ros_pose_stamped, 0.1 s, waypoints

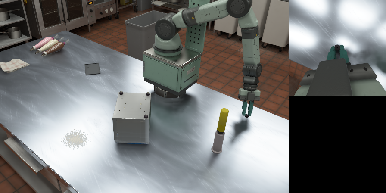R -47 455 25, 31 21 -93, 56 -83 -1, 18. Camera 1136 790 892, -62 -54 -57, -66 75 0
pose: {position: {x: -0.0470, y: 0.4554, z: 0.0255}, orientation: {x: -0.939, y: -0.286, z: -0.181, w: 0.058}}
gripper: {position: 0.0175}

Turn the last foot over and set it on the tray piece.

pose: {position: {x: -0.0318, y: 0.4445, z: 0.0508}, orientation: {x: -0.939, y: -0.285, z: -0.182, w: 0.058}}
gripper: {position: 0.0000}
